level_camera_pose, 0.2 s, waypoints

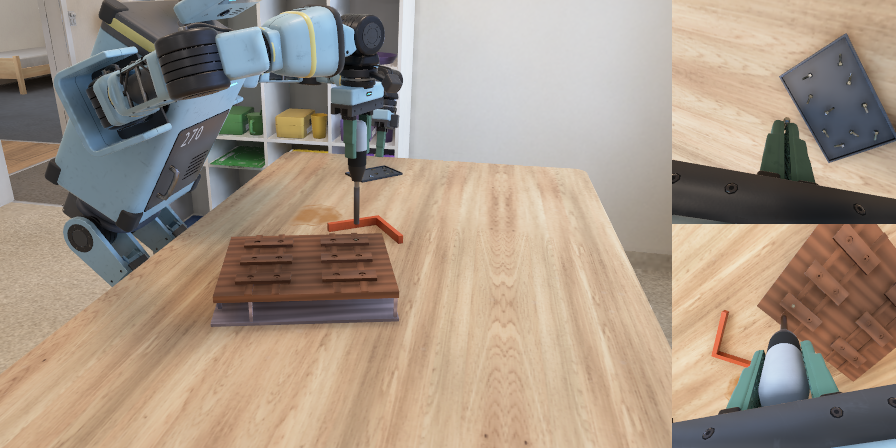R 39 283 1071, 0 100 0, -57 0 -82, 36. L 125 444 1633, -10 96 -26, 24 28 93, 2. Base. Camera 1286, 0 38 93, 100 1 0
R510571518500600500443500418036 L531611658490596474524528593002 B500500500

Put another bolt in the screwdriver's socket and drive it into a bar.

R511567529500600500443500418001 L528608646483588456497544590005
